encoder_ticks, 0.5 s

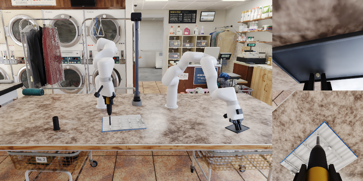R joints 77 19 -71 108 24 72 33, 530 -193 219, -9 8 -99, -57 -82 -1, 36. L joints -42 33 6 115 49 8 112, 537 710 32, 45 14 -88, -29 96 0, 10. Camera 1715 -6 627, -96 0 -27, 0 100 0
2925,2261,1245,3278,2318,2867,2425,36,1570,2427,2116,3353,2604,2144,3321,10

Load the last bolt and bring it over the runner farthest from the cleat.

2925,2260,1245,3277,2317,2868,2426,1,1734,2436,1916,3275,2418,2320,3555,10
